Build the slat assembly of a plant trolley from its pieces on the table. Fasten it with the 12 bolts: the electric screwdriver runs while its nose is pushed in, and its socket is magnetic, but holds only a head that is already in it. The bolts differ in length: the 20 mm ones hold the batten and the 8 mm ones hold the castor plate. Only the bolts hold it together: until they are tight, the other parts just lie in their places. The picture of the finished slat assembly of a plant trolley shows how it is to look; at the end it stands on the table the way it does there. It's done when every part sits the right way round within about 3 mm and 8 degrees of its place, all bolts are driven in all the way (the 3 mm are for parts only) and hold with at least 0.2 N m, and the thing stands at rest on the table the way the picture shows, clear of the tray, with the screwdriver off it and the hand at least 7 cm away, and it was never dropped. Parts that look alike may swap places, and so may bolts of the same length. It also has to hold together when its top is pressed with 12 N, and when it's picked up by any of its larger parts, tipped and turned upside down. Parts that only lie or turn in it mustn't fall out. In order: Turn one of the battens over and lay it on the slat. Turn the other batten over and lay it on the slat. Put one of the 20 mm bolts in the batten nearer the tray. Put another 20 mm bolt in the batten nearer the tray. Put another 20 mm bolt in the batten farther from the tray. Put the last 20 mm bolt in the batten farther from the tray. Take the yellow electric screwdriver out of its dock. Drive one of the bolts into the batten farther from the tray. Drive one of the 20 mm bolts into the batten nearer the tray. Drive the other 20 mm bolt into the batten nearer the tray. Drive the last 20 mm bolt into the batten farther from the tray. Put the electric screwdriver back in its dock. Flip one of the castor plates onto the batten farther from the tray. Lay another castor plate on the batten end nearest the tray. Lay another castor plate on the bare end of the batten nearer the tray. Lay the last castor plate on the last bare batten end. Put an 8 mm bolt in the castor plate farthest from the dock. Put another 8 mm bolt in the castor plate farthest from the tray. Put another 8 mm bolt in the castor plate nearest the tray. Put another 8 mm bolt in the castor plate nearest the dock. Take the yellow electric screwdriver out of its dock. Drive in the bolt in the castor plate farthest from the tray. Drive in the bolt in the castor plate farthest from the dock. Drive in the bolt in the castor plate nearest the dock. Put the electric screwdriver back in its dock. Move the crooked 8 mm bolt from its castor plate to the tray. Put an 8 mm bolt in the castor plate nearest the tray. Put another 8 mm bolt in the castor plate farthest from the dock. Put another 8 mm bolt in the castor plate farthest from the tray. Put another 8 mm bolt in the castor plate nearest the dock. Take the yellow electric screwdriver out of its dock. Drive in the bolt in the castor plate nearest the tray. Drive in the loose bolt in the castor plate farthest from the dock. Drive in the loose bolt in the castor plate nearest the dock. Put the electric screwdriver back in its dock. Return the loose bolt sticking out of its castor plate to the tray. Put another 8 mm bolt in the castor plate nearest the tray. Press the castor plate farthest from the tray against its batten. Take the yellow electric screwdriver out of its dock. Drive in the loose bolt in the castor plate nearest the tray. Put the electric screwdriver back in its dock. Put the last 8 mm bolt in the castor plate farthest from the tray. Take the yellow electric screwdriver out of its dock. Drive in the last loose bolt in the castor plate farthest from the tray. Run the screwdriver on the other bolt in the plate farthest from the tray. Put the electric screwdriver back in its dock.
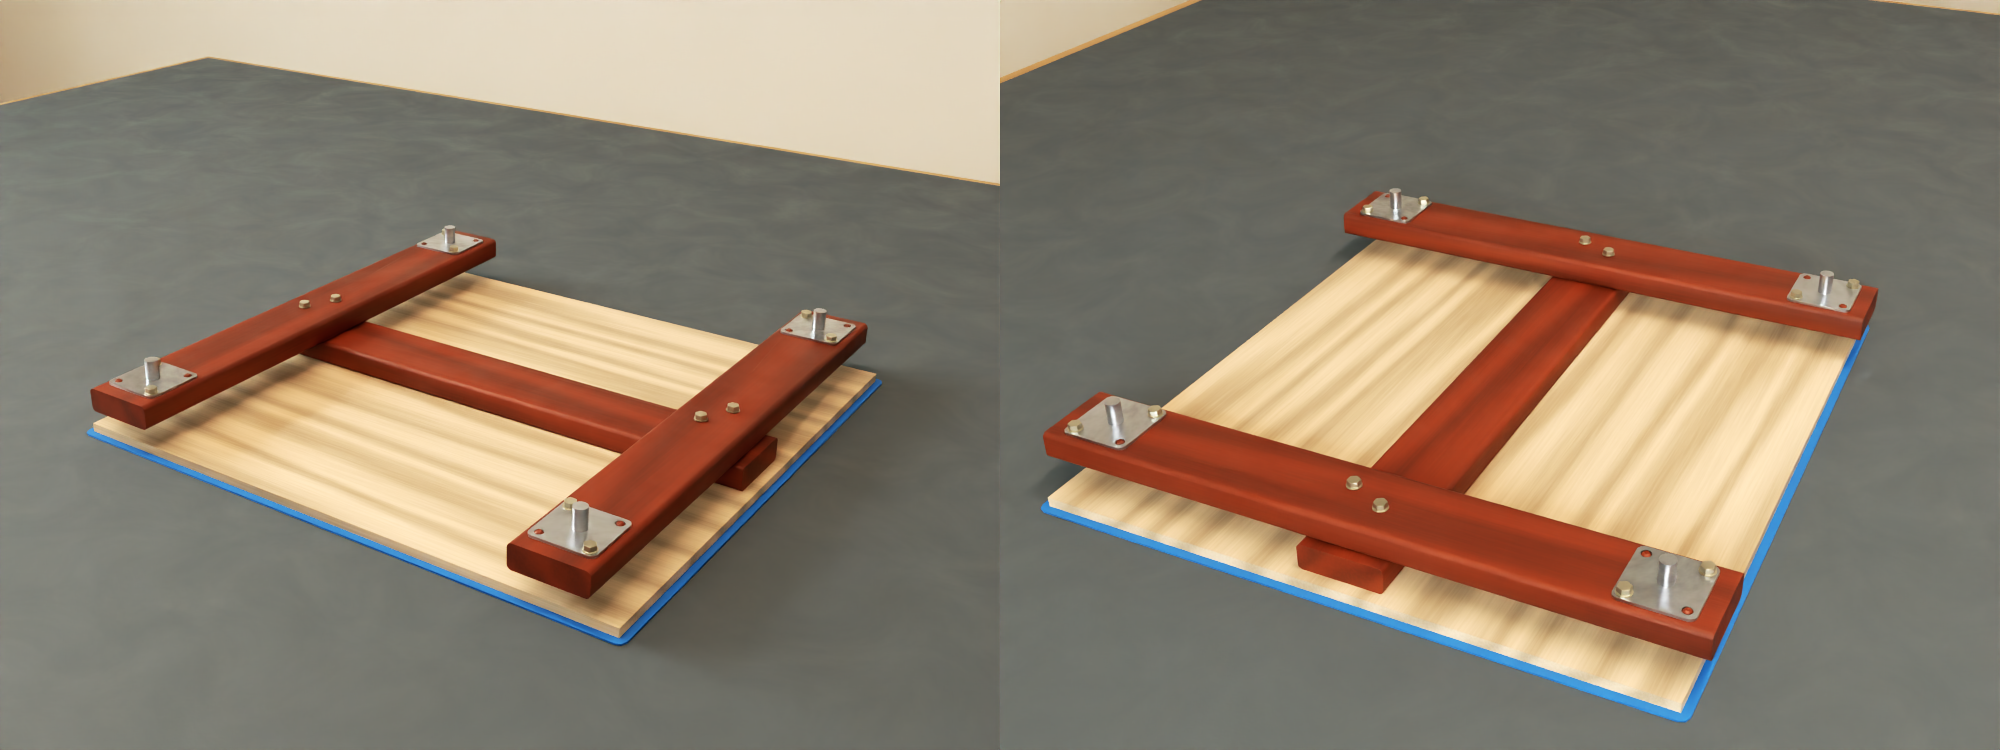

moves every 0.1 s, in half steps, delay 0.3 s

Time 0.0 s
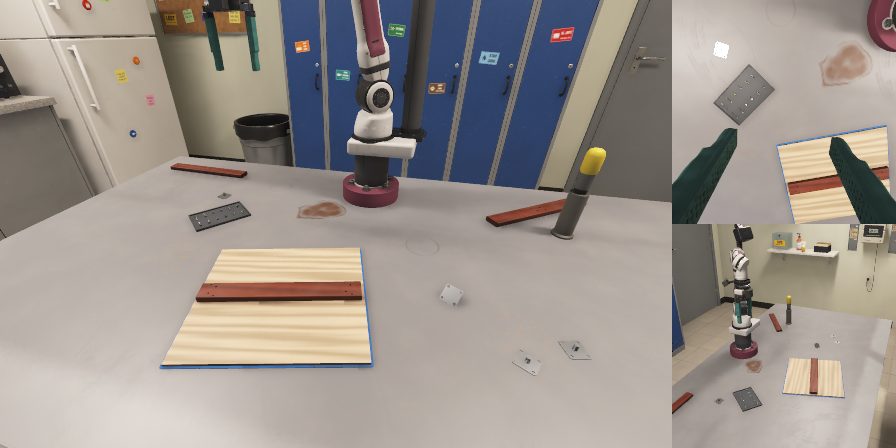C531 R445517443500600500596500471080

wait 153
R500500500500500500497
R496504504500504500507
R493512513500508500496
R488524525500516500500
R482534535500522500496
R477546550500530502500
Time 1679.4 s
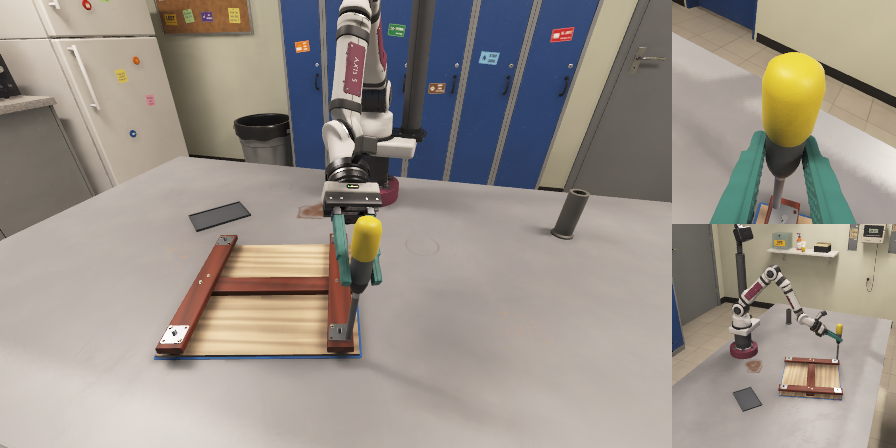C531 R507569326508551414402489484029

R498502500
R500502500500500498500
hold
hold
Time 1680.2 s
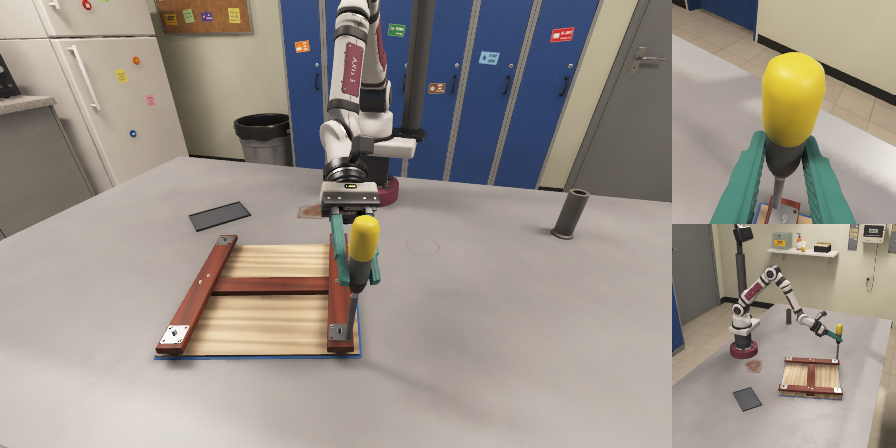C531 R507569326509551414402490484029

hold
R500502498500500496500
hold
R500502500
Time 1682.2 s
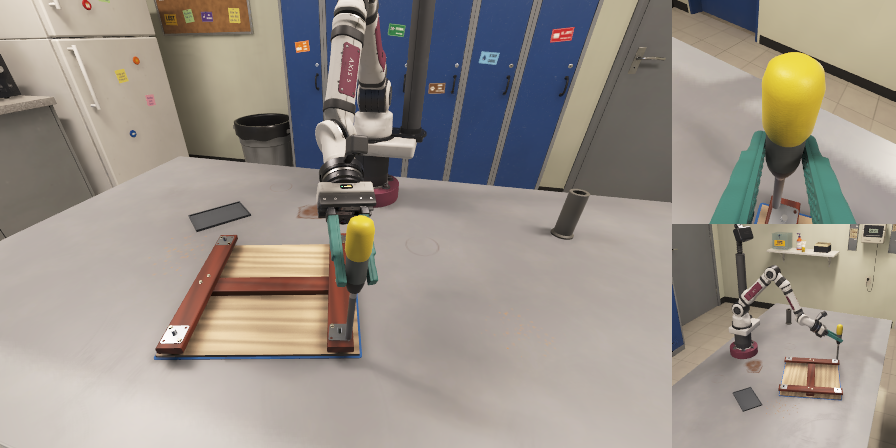C531 R506569326510551414402493484029

hold
R500502500500500496500
hold
R500502500
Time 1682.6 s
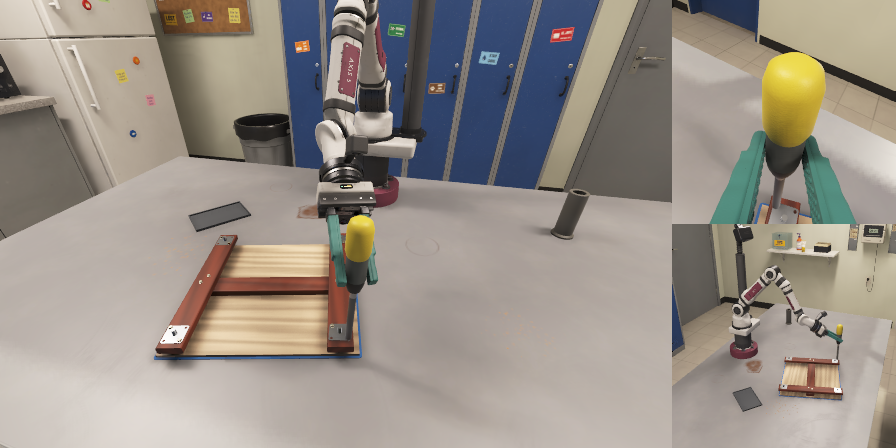C531 R506569326510551414402493484029

R500502500
R498502500500500496500
hold
hold
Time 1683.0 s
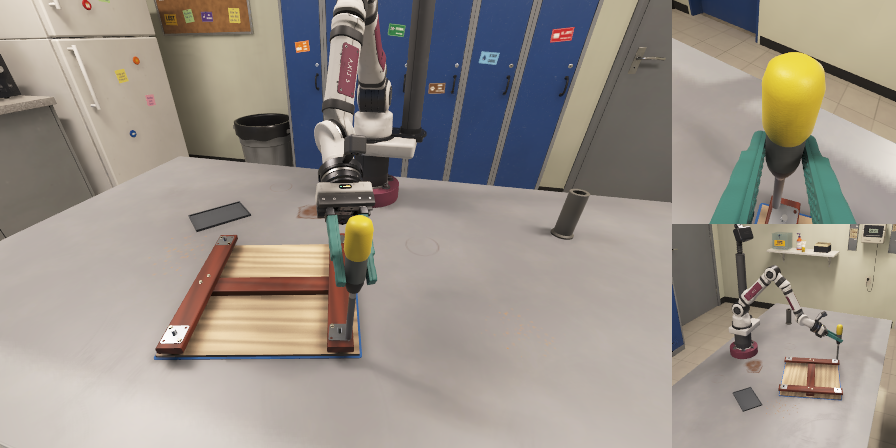C531 R505569326511550414401494484029

R500502500502500498500
hold
R500502500
R500502500500500498500
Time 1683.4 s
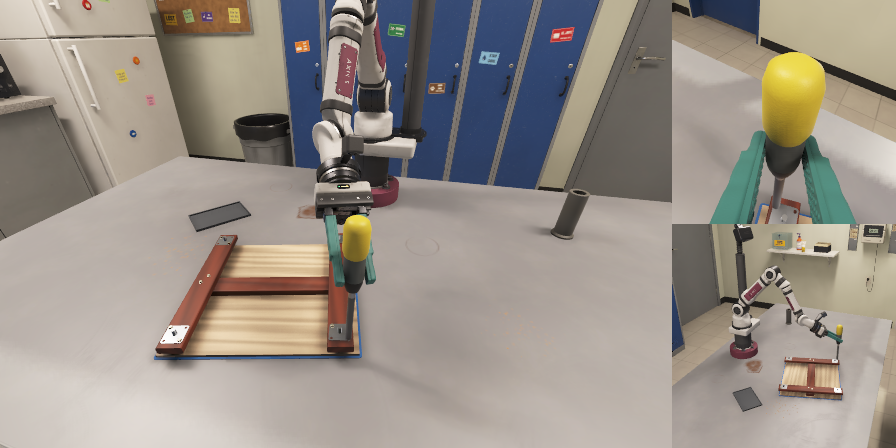C531 R505569326511550414401495484029

hold
R500502500500500498500
R500502500500500496500
hold
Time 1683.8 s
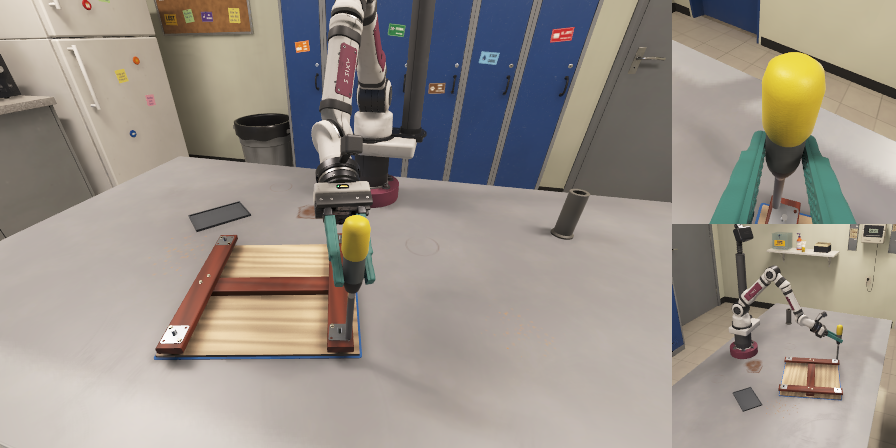C531 R505569326512550414401496484029

R500502500
hold
R500502500
R500502498502500496500
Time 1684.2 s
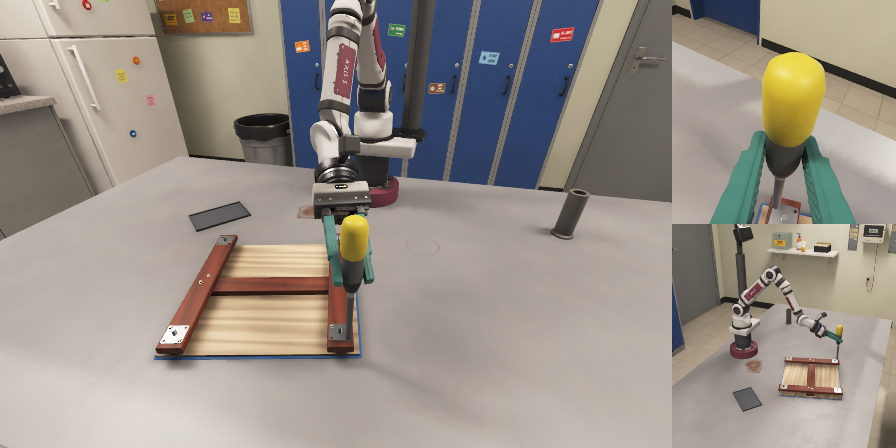C531 R505569326512550414401497484029

R498502498
hold
hold
R500502500500500498500
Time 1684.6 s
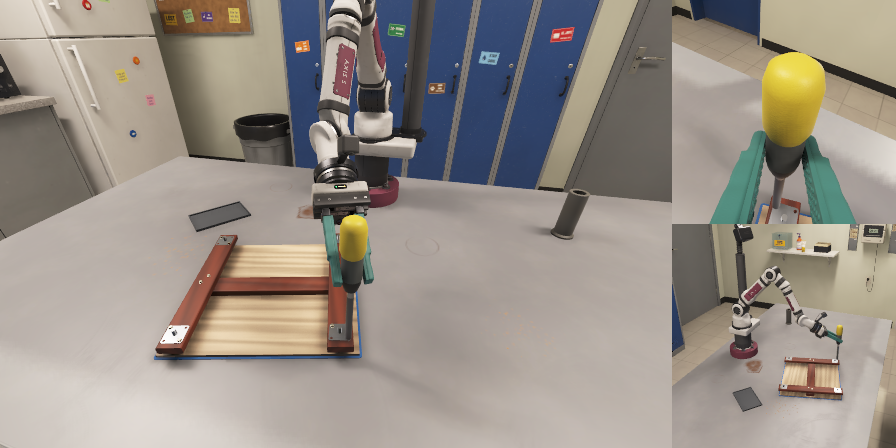C531 R504569326512550414401498484029

hold
R498502500500500496500
hold
R500500500
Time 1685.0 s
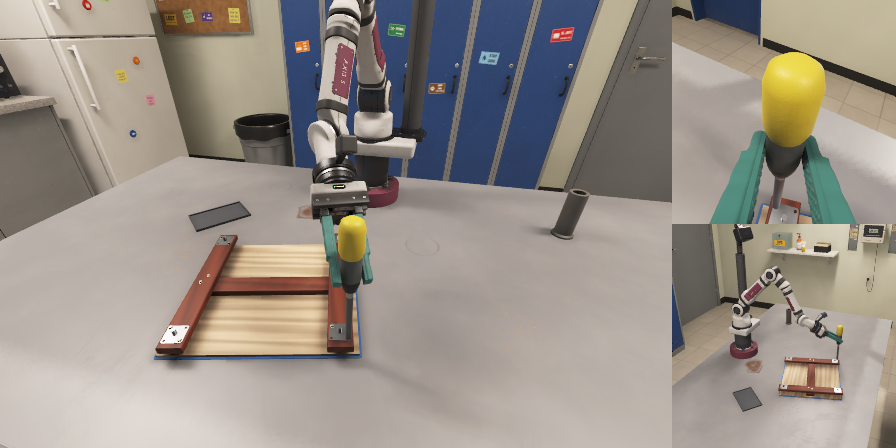C531 R504569326513550414401498484029

R500500500500500498500
hold
R500502500
R500502500500500498500
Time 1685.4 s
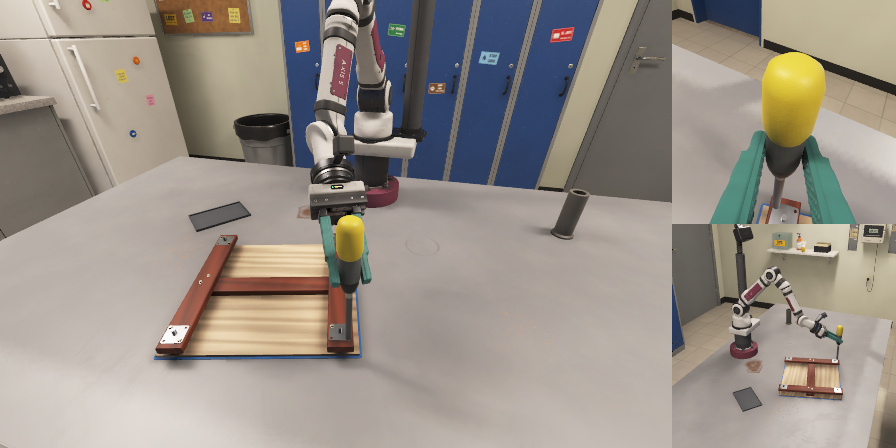C531 R504569326513550414401499484029

hold
R500500500
R500500500502500496500
hold
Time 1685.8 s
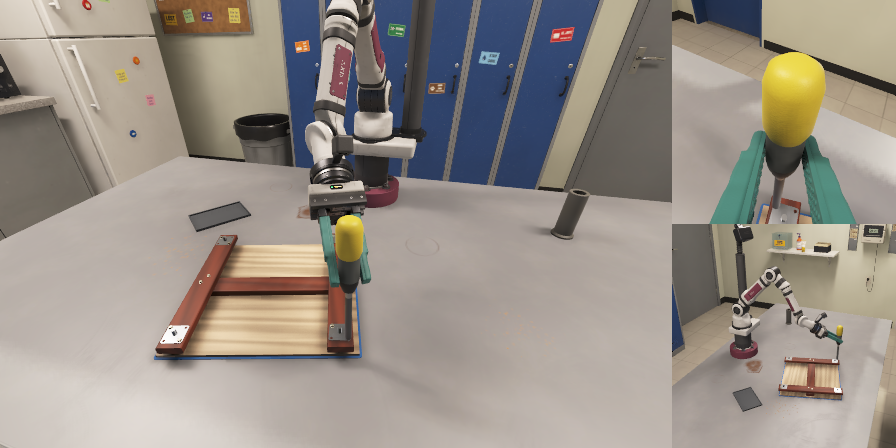C531 R504569326514549414401500484029

R500502500
hold
R500502500
R500500500500500498500
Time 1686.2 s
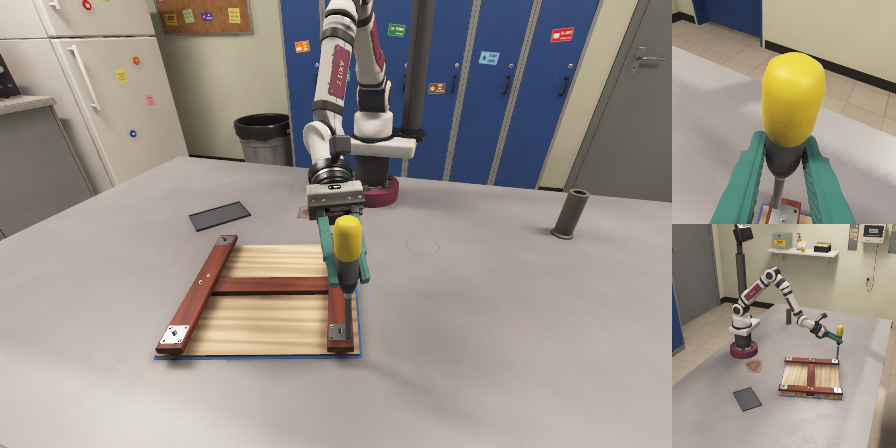C531 R503569326514550414401501484029

R500500500500500496500
hold
hold
hold
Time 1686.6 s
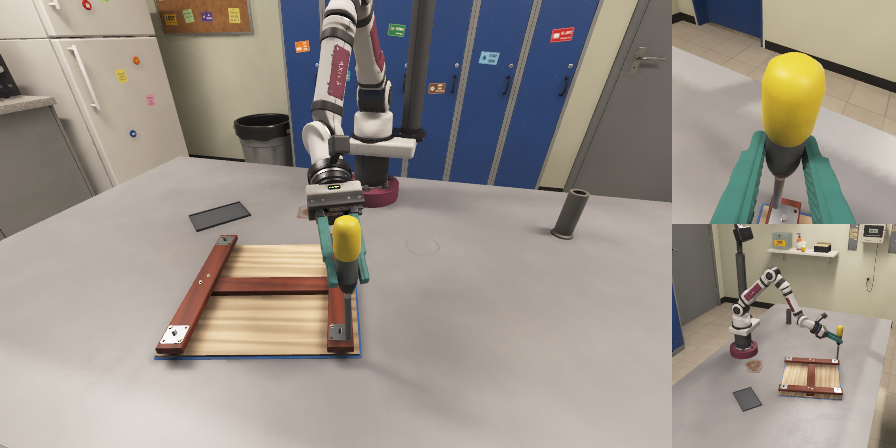C531 R503569326515550414401502484029

hold
hold
hold
hold
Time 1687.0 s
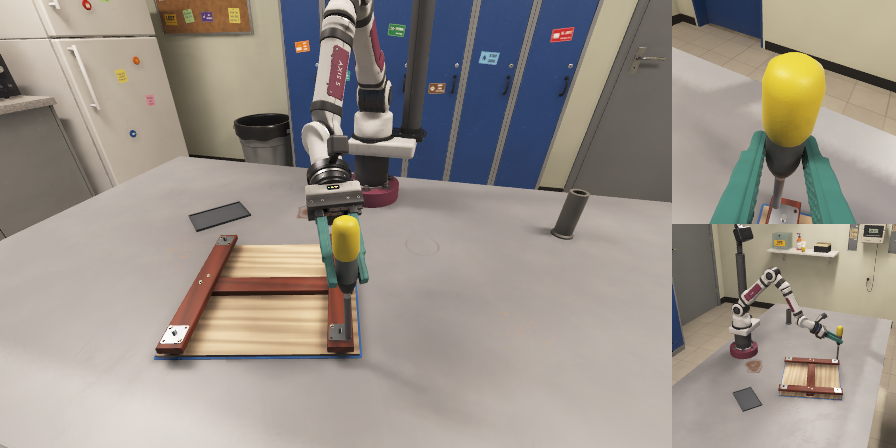C531 R503569326515549414401502484029

hold
hold
hold
hold
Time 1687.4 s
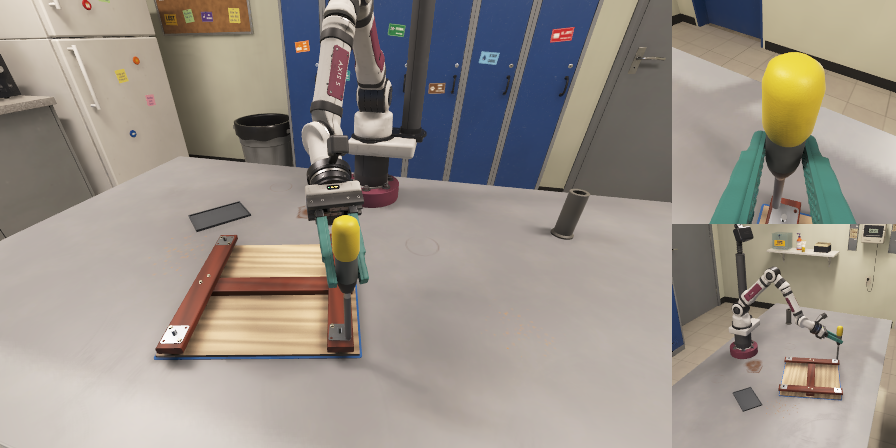C531 R503569326515549414401502484029

hold
hold
hold
hold
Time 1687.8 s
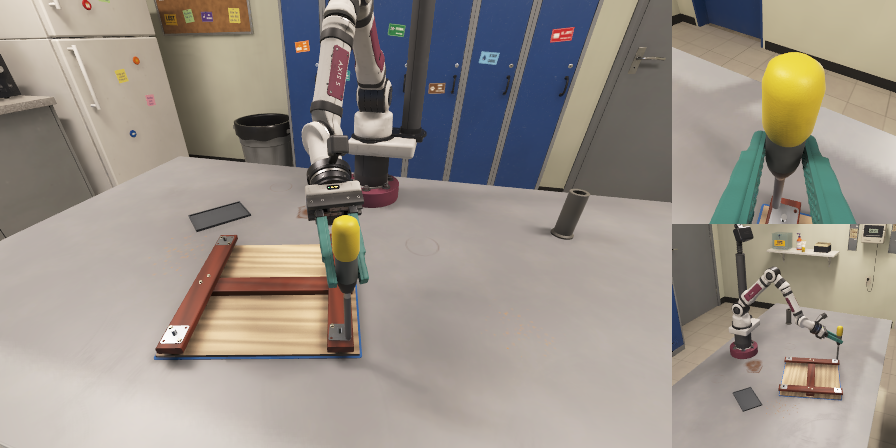C531 R503569326515549414401502484029

hold
hold
hold
hold
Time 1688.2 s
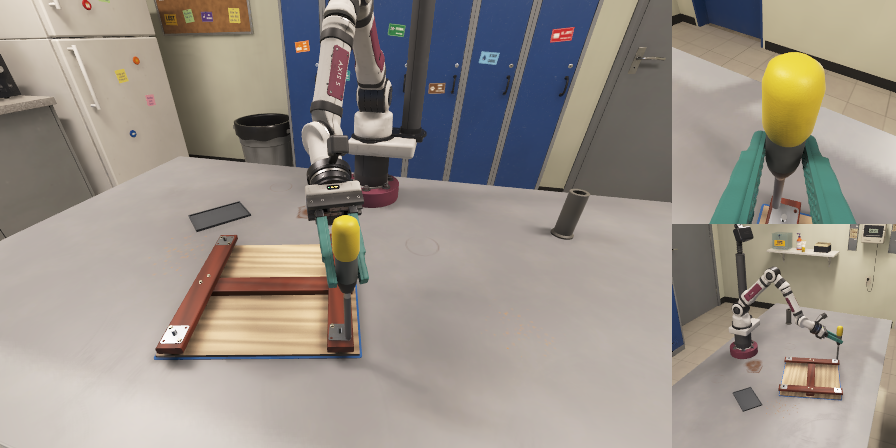C531 R503569326515549414401502484029

hold
hold
hold
hold
